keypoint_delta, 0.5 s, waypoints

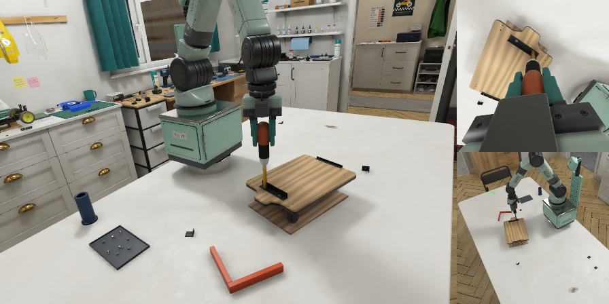R 71 282 683, 0 100 0, -99 0 15, 34. Camera 517, -3 41 91, 100 8 0

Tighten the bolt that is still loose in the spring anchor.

R501505500466499506533499496
